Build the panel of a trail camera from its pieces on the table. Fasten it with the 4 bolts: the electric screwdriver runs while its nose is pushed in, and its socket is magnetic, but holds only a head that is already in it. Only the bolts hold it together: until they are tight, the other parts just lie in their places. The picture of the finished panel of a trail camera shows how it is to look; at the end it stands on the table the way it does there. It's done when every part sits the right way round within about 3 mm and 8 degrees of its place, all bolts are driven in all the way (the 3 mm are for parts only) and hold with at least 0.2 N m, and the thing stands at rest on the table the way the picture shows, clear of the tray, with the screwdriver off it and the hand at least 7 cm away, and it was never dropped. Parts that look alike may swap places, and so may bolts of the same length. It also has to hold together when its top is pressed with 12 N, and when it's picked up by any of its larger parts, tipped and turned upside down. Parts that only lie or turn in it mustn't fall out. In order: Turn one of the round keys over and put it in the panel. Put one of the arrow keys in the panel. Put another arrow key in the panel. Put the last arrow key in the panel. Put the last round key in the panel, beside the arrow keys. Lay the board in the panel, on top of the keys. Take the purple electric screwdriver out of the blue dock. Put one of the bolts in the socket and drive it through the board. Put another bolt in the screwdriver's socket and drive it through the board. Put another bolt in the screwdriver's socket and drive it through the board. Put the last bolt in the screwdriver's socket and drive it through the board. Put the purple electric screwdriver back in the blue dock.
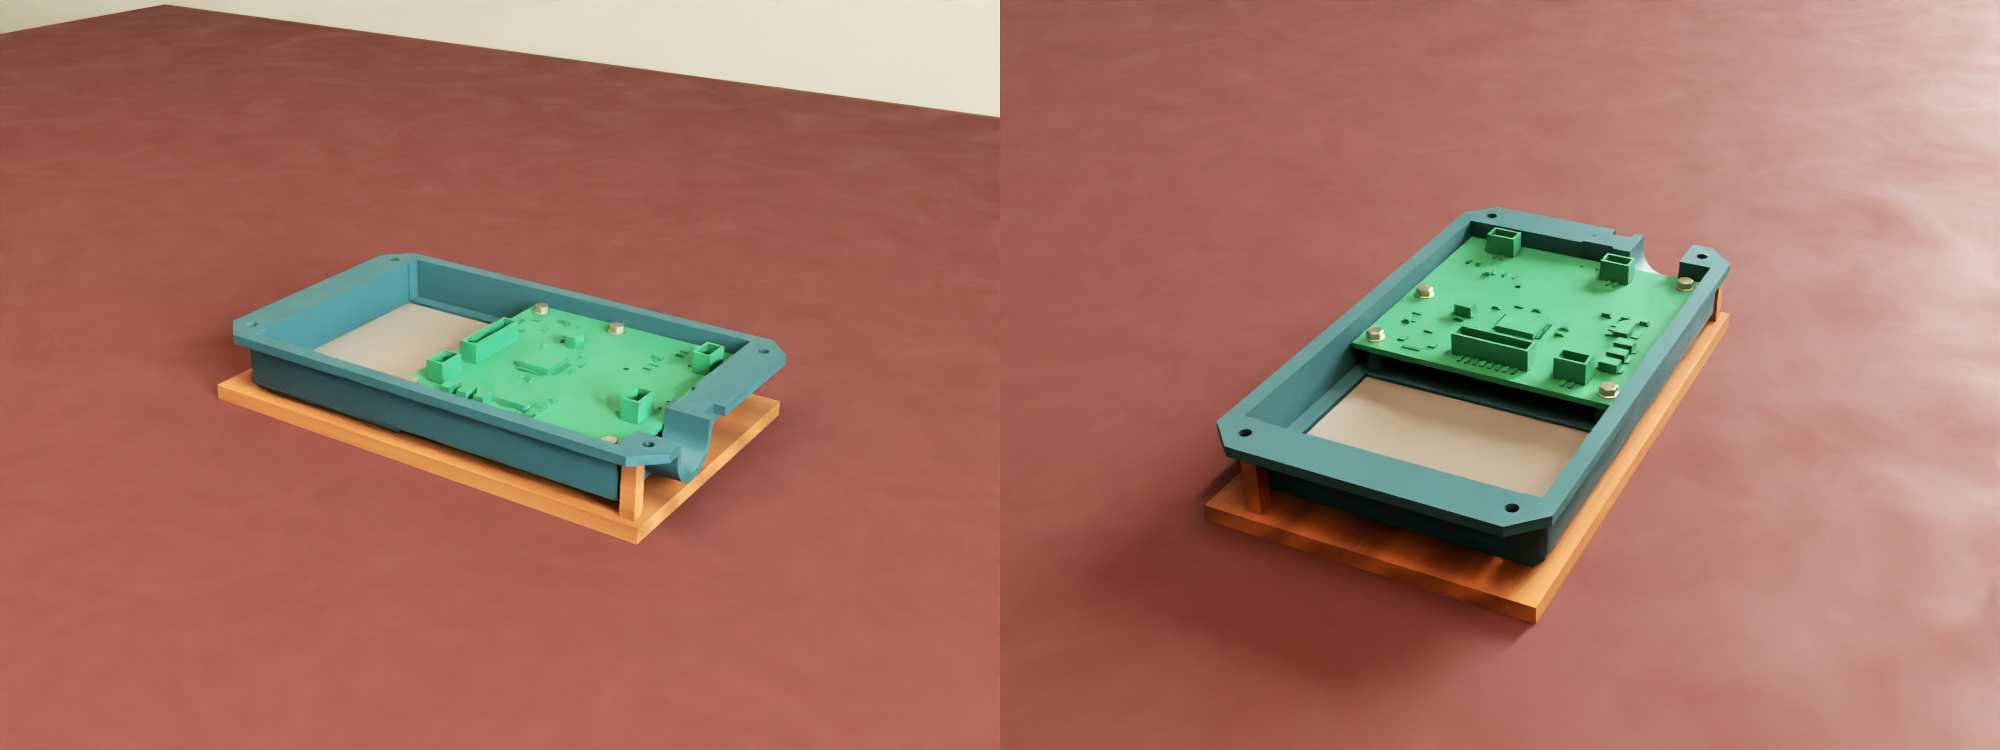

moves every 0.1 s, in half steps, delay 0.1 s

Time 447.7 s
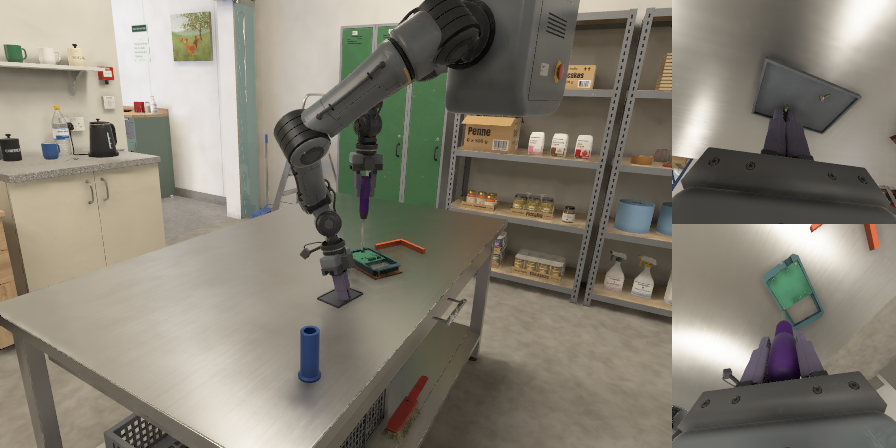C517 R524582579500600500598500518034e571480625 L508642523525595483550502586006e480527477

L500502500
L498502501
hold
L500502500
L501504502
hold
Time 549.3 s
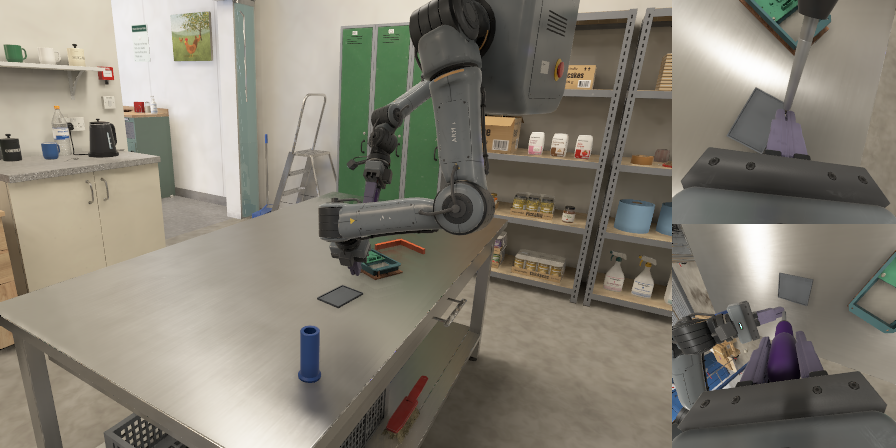C517 R525585550480584449532554577034e585492633 L516623527518584551593502464001e558554445

R499500498500498500500
hold
L500498500
hold
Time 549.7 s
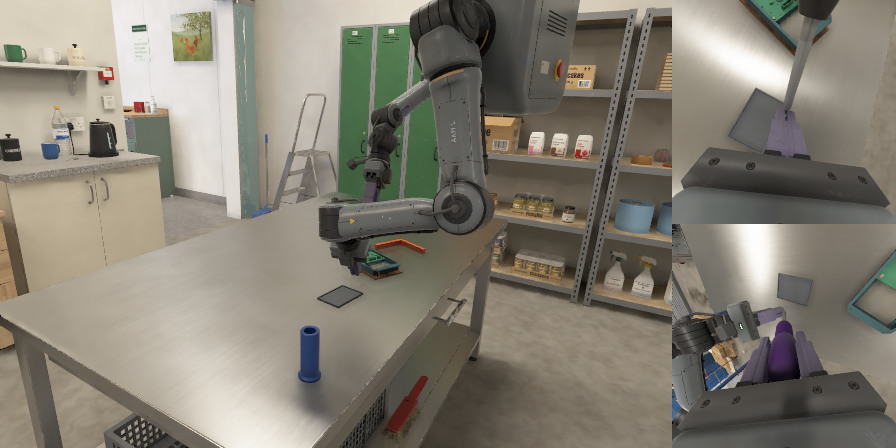C517 R525585550480584450532554578034e585492633 L516623527518584551593502464001e558554445

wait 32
R500500500497504499500
R500500500496516491500 L501496502
R500500500492526484500
R499500498491530482500
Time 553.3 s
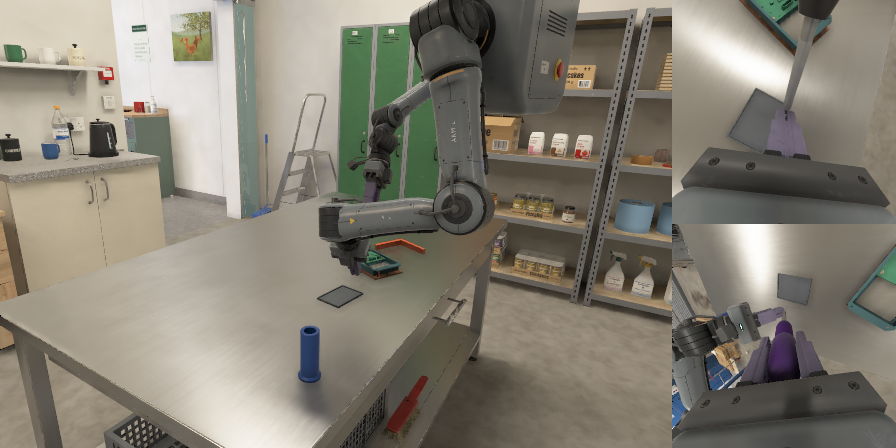C517 R525585550480584450535554576034e585492633 L516623527518584551593502464001e558554445

R499500498491532482500
R499500498491532482500e502508499
R499502498491532482500
R499500498491532482500
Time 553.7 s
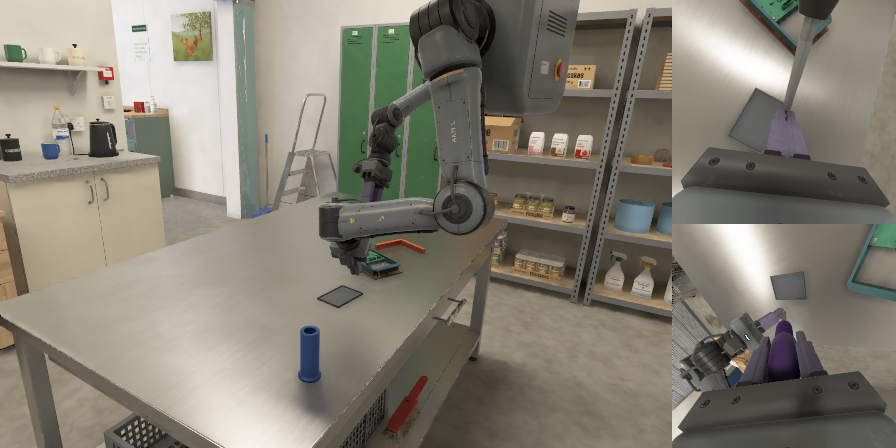C517 R525585550480584450561551560034e587494633 L516623527518584551593502464001e558554445

R499500498490532480500
R499502498490532480500
R499502498491532482500 L501498502
R499500498491532482500
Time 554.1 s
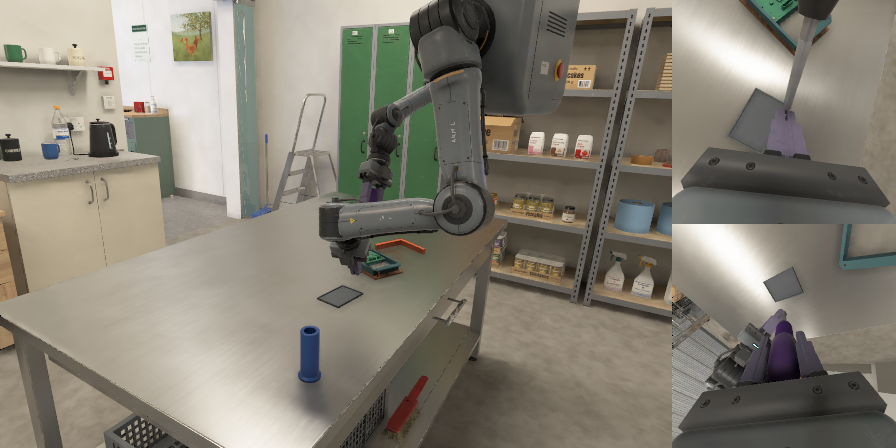C517 R525585550480584450581543540034e588497633 L516622527518584551593502464001e558554445

R499500498491532482500
R499500498491532482500
R499500498491532482500
R500500500491532482500
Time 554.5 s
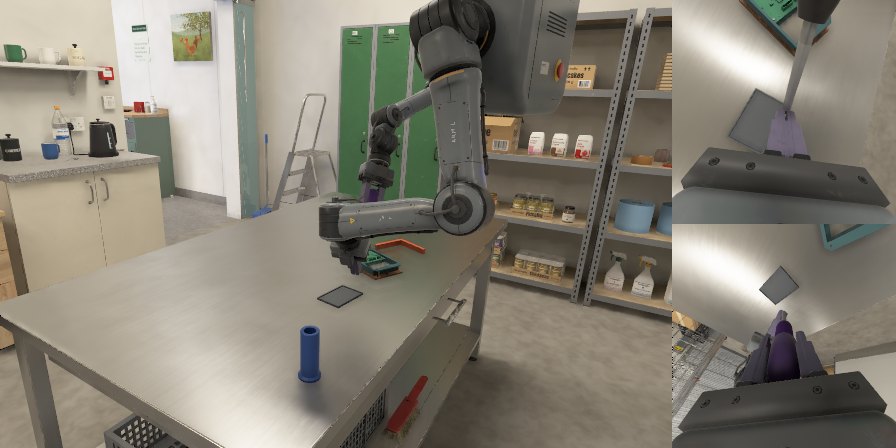C517 R525585549480584450593532517034e589500633 L516622527518584551593502464001e558554445

R500500500491532482500
R499498498491532482500
R497498499492528484500e502506499
R497500499494518492500
